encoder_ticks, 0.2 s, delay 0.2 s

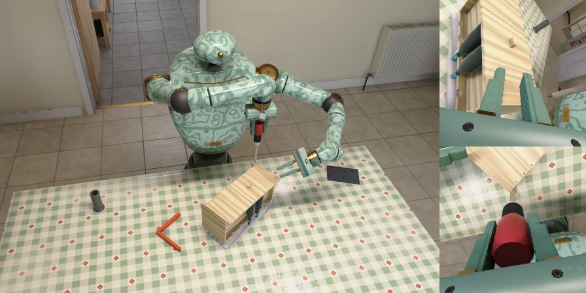R joints 121 -11 -82 77 -111 121 48, 382 128 365, 0 0 -100, 1 -100 0, 36. L joints 70 64 -69 96 -56 72 -64, 489 204 229, 1 -92 -38, -79 -24 57, 20. Torso joints 288. Base. Camera 1487 -243 1318, -73 14 -67, 18 98 1
3430,1928,1110,2926,783,3428,2598,36,2848,2781,1261,3135,1411,2862,1318,20,288,0,0,2048

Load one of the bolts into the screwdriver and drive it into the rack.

3413,1929,1114,2937,766,3428,2608,0,2929,2846,1165,3072,1274,2980,1576,25,287,0,0,2048
